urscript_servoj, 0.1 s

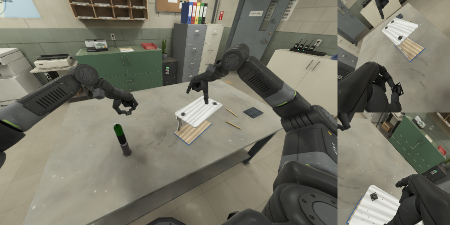R joints 80 72 -48 106 83 -83 16, 472 -362 1091, 1 0 -100, 97 26 1, 71, tips 15 -12 123, 15 105 124, 6 43 74, -10 40 66, -21 39 60. L joints 94 15 -76 68 101 -70 -27, 552 -40 1032, 0 0 -100, -20 98 0, 5, tips 17 -32 107, 18 -60 108, 7 -45 63, -10 -43 56, -22 -42 51. Torso joints 275. Base. Head -24 36. Camera 100 -38 1375, 70 -33 -64, -41 -91 2
servoj([1.3890, 1.2573, -0.8393, 1.8468, 1.4502, -1.4538, 0.2807]) # right
rq_move(65) # right
set_thumb([0.015, -0.012, 0.123]) # right
set_index([0.015, 0.105, 0.124]) # right
set_middle([0.006, 0.043, 0.074]) # right
set_ring([-0.010, 0.040, 0.066]) # right
set_little([-0.021, 0.039, 0.060]) # right
servoj([1.6327, 0.2590, -1.3250, 1.1800, 1.7697, -1.2187, -0.4785]) # left
rq_move(241) # left
set_thumb([0.017, -0.032, 0.107]) # left
set_index([0.018, -0.060, 0.108]) # left
set_middle([0.007, -0.045, 0.063]) # left
set_ring([-0.010, -0.043, 0.056]) # left
set_little([-0.022, -0.042, 0.051]) # left
set_torso([0.275])
set_base([0.000, 0.000, 0.0000])
set_head([-0.4256, 0.6367])

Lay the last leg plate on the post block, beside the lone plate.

servoj([1.3905, 1.2549, -0.8397, 1.8482, 1.4485, -1.4559, 0.2836]) # right
set_index([0.016, 0.106, 0.124]) # right
set_middle([0.006, 0.044, 0.075]) # right
servoj([1.6321, 0.2614, -1.3240, 1.1811, 1.7708, -1.2192, -0.4802]) # left
rq_move(255) # left
set_thumb([0.018, -0.037, 0.104]) # left
set_index([0.019, -0.053, 0.105]) # left
set_ring([-0.010, -0.042, 0.057]) # left
set_base([-0.001, -0.054, 0.0018])
set_head([-0.4236, 0.6373])
